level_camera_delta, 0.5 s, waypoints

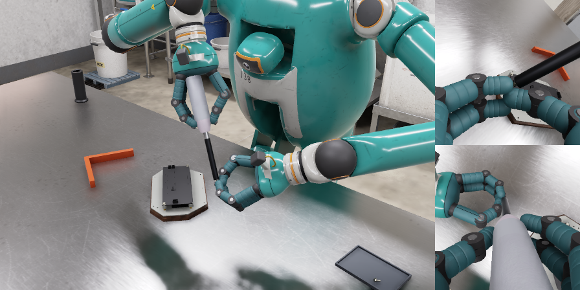R -29 365 797, 15 90 -40, -97 22 12, 18, tips 0 -17 143, 12 20 145, -12 16 145. L -4 485 743, -89 38 24, 1 -51 86, 0, tips 0 5 129, 12 -4 131, -12 -4 131. Base. Camera 608, 0 47 88, 100 1 0

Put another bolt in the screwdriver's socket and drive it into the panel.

R499500500500499500485t500526486i500473487m500482493 L499498501501502499500t500498499i500502499m500501500 B500500500
